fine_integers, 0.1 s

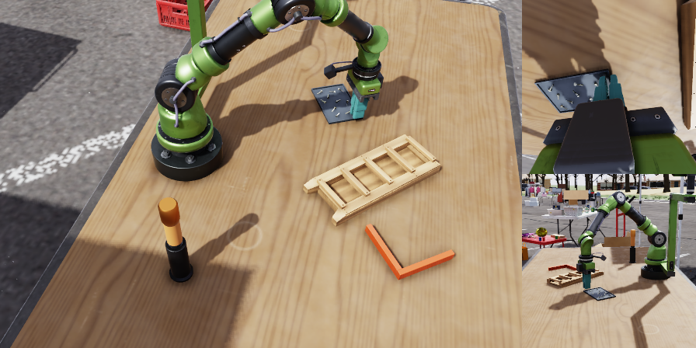R 384 240 28, 0 1 -100, 48 -88 0, 8. Camera 374 -795 888, -16 65 -74, 97 24 1
38350,23971,2758,-30390,-7743,-38,754

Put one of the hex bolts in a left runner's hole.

37887,24990,4758,-30250,-8273,-36,4754
